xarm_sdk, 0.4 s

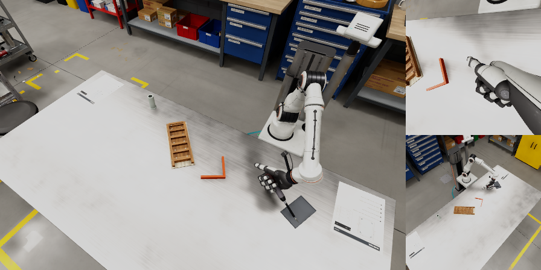R 593 3 820, 62 -62 -48, -68 -11 -73, 0, tips 92 136 114, 31 54 86, 7 51 77, -17 52 68, -40 54 86. Base. Camera 1151 50 1847, -54 -32 -78, -51 86 0
arm.set_servo_cartesian([592.5, 3.1, 819.9, -123.6, -29.2, -117.4])
arm.set_gripper_position(0)
arm.move_thumb(91.8, 135.9, 113.6)
arm.move_index(31.3, 54.0, 85.6)
arm.move_middle(7.4, 51.1, 76.5)
arm.move_ring(-16.9, 52.4, 67.6)
arm.move_little(-39.5, 54.0, 85.5)
base.move(0.0, 0.0, 0.0)

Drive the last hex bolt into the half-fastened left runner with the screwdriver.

arm.set_servo_cartesian([591.6, 5.3, 819.4, -124.1, -28.8, -117.2])
arm.move_thumb(91.3, 136.2, 113.6)
arm.move_index(31.3, 56.7, 83.3)
arm.move_middle(7.8, 54.2, 78.1)
arm.move_ring(-17.2, 52.9, 66.7)
arm.move_little(-39.4, 55.7, 84.0)
base.move(0.1, 0.0, 0.0)
